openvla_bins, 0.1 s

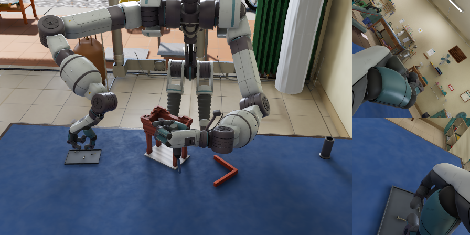R -408 138 1601, 2 89 45, -99 -5 16, 2, tips 24 42 133, 27 75 136, 9 54 93. L -78 30 1316, -82 -35 46, 57 -39 72, 0, tips 46 -80 126, 30 -52 80, 7 -50 80. Base. Camera 1803, 0 -83 -55

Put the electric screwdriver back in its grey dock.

128 128 128 128 128 128 5 128 128 128 128 128 128 128 128 128 128 128 128 128 128 128 0 128 128 128 128 128 128 128 128 128 128 128 128
